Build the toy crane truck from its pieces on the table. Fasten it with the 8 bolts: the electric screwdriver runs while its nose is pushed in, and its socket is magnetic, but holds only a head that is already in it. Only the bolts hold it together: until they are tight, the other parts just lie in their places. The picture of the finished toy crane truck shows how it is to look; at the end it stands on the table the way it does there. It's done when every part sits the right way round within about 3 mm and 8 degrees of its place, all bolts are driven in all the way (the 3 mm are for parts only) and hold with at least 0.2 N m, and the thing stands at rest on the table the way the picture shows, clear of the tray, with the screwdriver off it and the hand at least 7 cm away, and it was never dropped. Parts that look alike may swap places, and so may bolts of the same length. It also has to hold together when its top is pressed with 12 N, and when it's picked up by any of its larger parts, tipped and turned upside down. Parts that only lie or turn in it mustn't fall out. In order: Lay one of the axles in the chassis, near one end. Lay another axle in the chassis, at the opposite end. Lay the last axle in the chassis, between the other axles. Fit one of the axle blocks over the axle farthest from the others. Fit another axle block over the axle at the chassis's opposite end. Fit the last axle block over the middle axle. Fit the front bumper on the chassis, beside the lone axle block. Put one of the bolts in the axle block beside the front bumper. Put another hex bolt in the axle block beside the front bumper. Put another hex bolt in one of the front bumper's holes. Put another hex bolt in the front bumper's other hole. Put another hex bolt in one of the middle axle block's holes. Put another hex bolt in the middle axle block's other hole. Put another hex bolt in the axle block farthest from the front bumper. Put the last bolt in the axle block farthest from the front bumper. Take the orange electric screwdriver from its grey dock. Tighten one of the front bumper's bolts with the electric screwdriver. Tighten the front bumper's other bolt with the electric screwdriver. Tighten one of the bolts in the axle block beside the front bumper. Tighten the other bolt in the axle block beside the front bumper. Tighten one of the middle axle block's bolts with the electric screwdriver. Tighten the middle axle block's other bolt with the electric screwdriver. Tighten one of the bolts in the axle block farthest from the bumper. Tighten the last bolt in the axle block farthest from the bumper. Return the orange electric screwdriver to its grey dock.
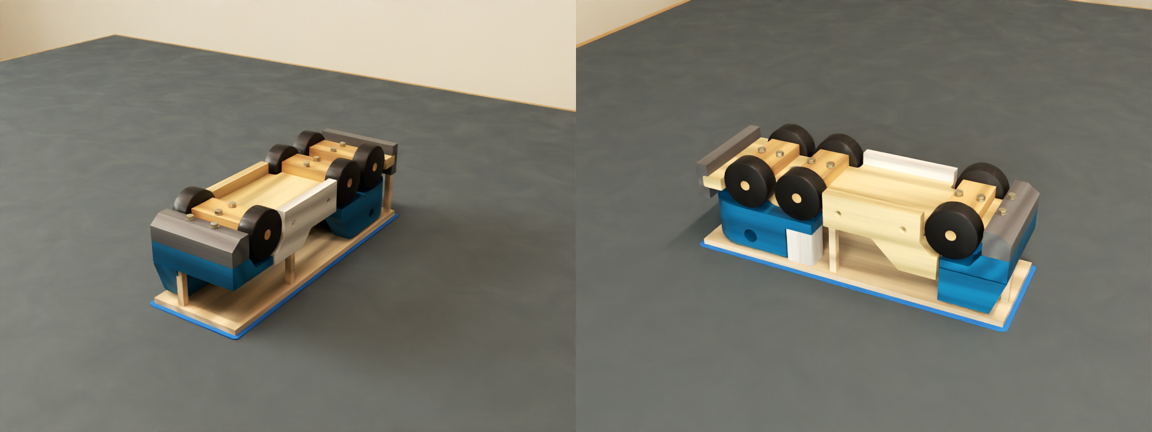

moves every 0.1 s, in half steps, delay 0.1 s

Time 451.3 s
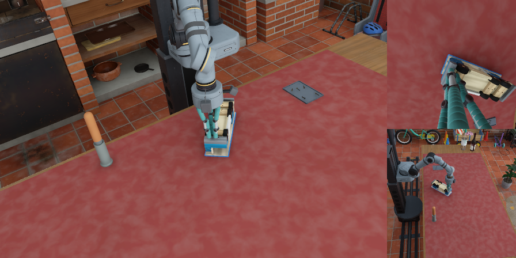C539 R493705491500600500420500560011e483603542

hold
hold
hold
hold
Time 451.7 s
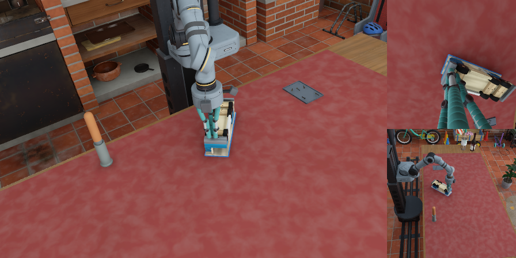C539 R493705491500600500420500560011e483603542

hold
hold
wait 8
R500490500
R502470504500498500500
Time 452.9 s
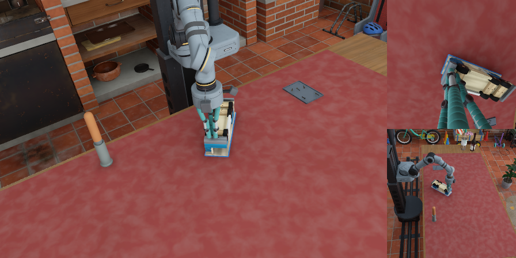C539 R493705491500600500420500560011e483603542

R516462518500496500500
R543472543500492500500
R565488561500488500500
R573496565500488500500
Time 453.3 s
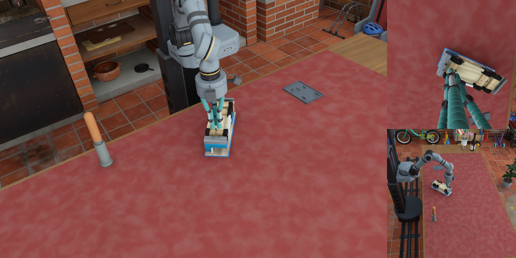C539 R499699498500600499417501556011e484598547

R575500565500488500500
R575500565502488500500
R573498565502488500500
R571500565500486500500
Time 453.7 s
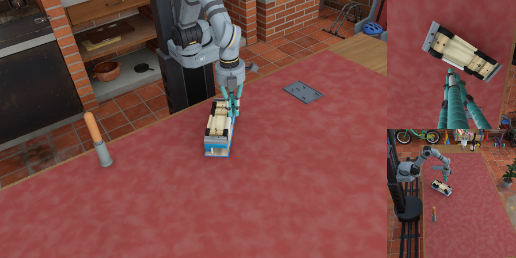C539 R515699512500600499412501548011e492593556

R571502567500486500500
R571502569502488500500
R573500569502488500500
R573498567500486500500
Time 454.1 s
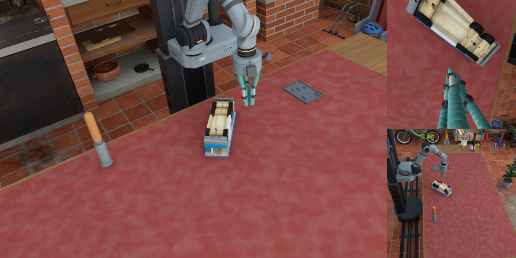C539 R531699527500600499408500539011e500590564

R573500567500486500500
R573502567500488500500
R573502567502488498500
R573500567502488498500
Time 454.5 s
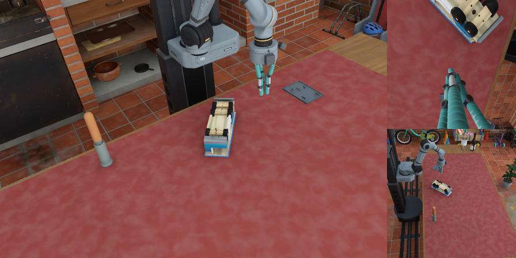C539 R548699541500600498404500530011e510589571

R573500565500488500500
R573502563500486500500e544508521
R573508563500486500500
R571516561500488498500
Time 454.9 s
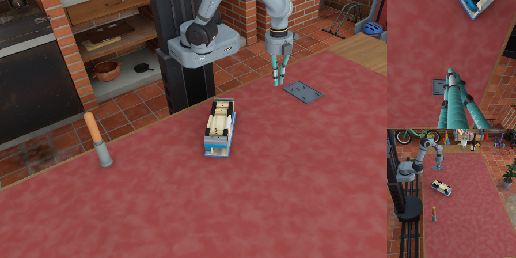C539 R564699556500600498402500520011e520590576

R571526561500490498500
R565540559500492500500
R555556551500494500500
R545572537502496498500
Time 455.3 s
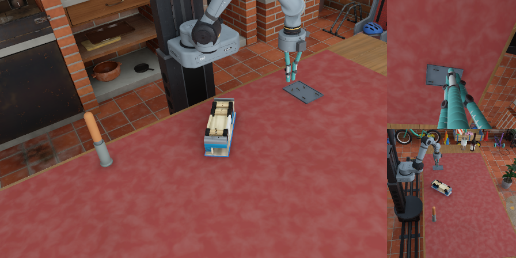C539 R578707569499600497401500513011e533593581

R534572525
R522558518
R512538512
R506516506
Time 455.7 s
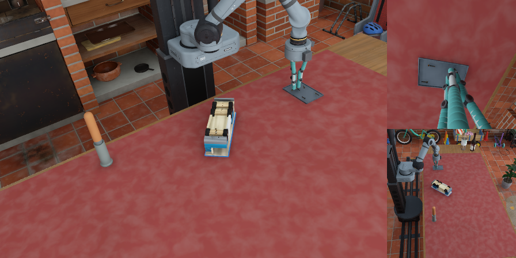C539 R585721575499600498401500512011e547602583

hold
hold
hold
hold
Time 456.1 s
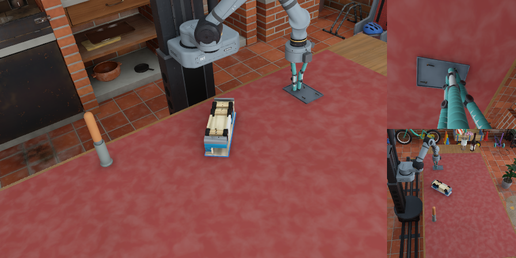C539 R586722575500600498401501512011e548603583

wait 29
R500500502
R506502508500494500500
R512504516500490500500
R512504514502492500500
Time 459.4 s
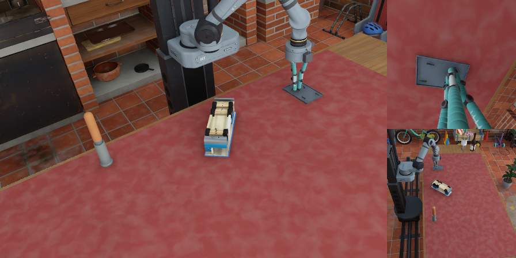C539 R586722576500600498400501509011e548603583

R508504508502496500500
R502506502500498500500
R500508502
R500510502
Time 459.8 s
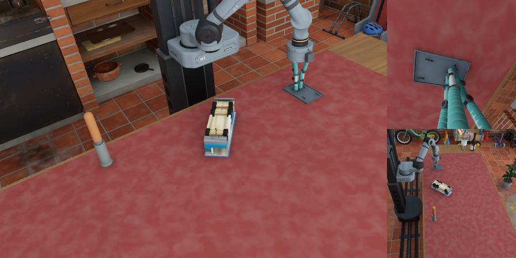C539 R588723578500600499400500506011e550604584

R500510500
hold
R500502500
R500502500500500500489
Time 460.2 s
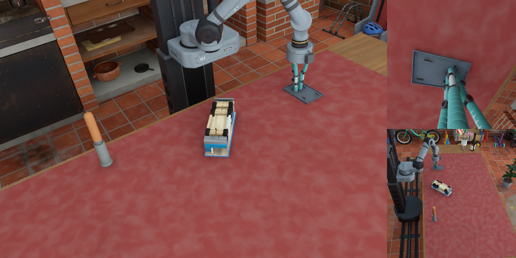C539 R588725578500600499400500506011e551605584

hold
hold
hold
hold
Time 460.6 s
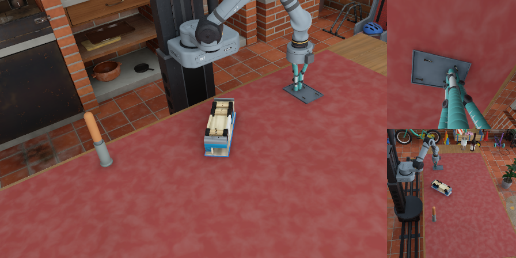C539 R588725578500600499400500506006e551605584

hold
hold
hold
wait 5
R502494498
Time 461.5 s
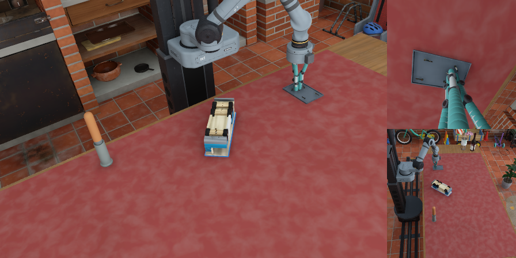C539 R588725578500600499400500506005e551605584

R504484494
R510484480500498500500
R519492464500496500500
R525500452
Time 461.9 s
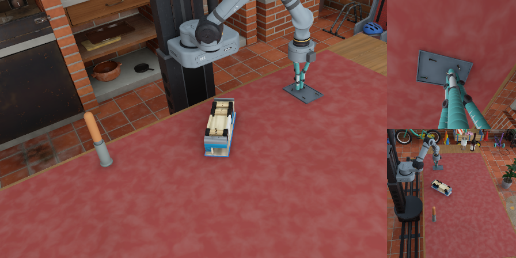C539 R589722575500600499400500505005e550604584

R527502449500496500500
R527500451
R525498452498496498500
R519504464
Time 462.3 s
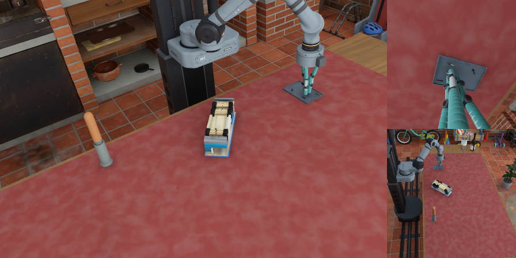C539 R595722564500600499400500502005e553608578

R512512482
R504512496500500500500
hold
hold
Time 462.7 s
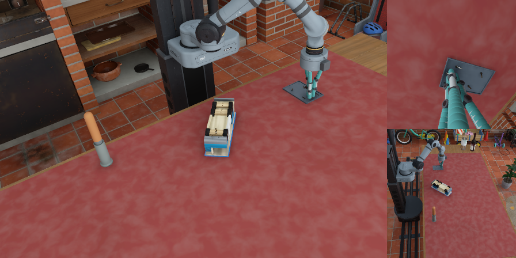C539 R597724560500600499400500501005e555611575

R500500500
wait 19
R502502498
R504504498
R504504498
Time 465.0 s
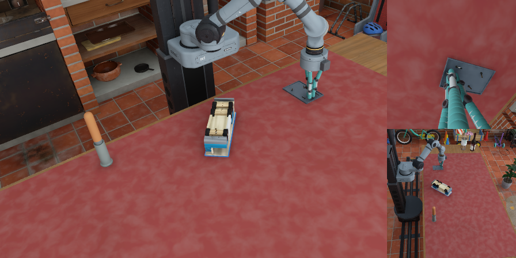C539 R598724560500600499400500501005e556611575

R502502498500500500514
R500502500500500500503
R502500498
R502502498
